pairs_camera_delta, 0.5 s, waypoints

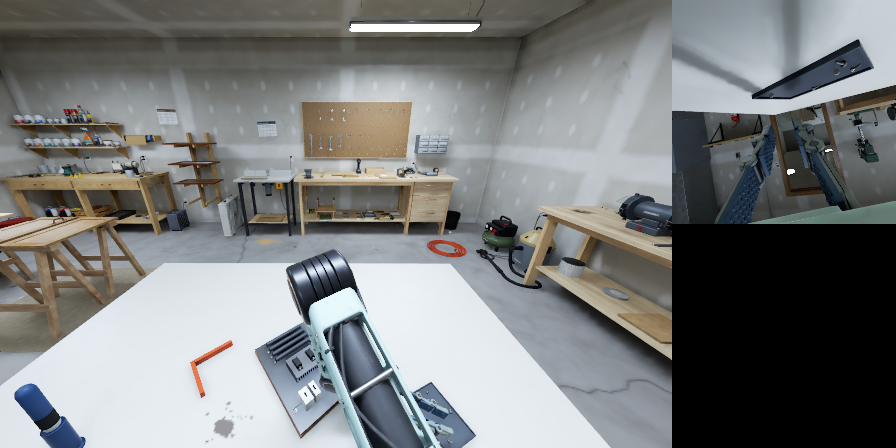R 256 482 550, 92 39 -4, 18 -34 92, 28. Base. Camera 721, 0 -93 -37

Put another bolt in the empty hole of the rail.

position x=+11 y=+24 z=-1 rotation rx=+1.0 ry=+1.4 rz=-2.1
